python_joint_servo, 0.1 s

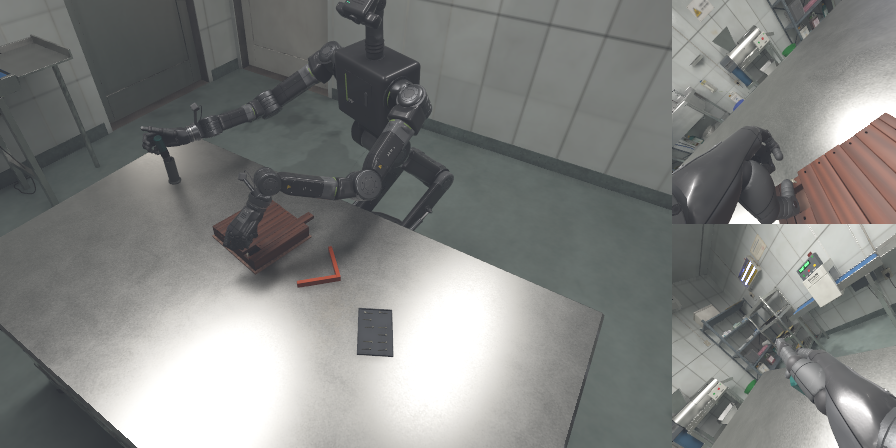R joints 54 28 -37 71 -15 -32 141, 777 -266 186, 85 50 -17, 51 -86 5, 0, tips 64 96 80, 23 75 102, 5 78 108, -13 72 102, -31 64 89. L joints 64 17 -33 63 21 -76 28, 701 222 80, 0 1 -100, -99 -15 -1, 17, tips 17 -24 106, 17 -69 108, 6 -44 74, -10 -40 66, -21 -39 59. Torso joints 230. Base. Camera 1043 1159 1059, -43 -59 -68, -81 59 1
right.servo_j([0.937, 0.490, -0.648, 1.232, -0.262, -0.559, 2.458])
right.gripper.move(0.000)
right.move_thumb(0.064, 0.096, 0.080)
right.move_index(0.023, 0.075, 0.102)
right.move_middle(0.005, 0.078, 0.108)
right.move_ring(-0.013, 0.072, 0.102)
right.move_little(-0.031, 0.064, 0.089)
left.servo_j([1.110, 0.302, -0.576, 1.104, 0.367, -1.330, 0.489])
left.gripper.move(0.017)
left.move_thumb(0.017, -0.024, 0.106)
left.move_index(0.017, -0.069, 0.108)
left.move_middle(0.006, -0.044, 0.074)
left.move_ring(-0.010, -0.040, 0.066)
left.move_little(-0.021, -0.039, 0.059)
torso.move(0.230)
base.move(0.000, 0.000, 0.000)

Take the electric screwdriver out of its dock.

right.servo_j([0.948, 0.472, -0.647, 1.205, -0.272, -0.550, 2.458])
right.move_thumb(0.065, 0.096, 0.080)
right.move_index(0.023, 0.063, 0.094)
right.move_middle(0.005, 0.065, 0.099)
right.move_ring(-0.012, 0.060, 0.094)
right.move_little(-0.031, 0.060, 0.086)
left.move_thumb(0.017, -0.024, 0.107)
left.move_little(-0.021, -0.039, 0.060)
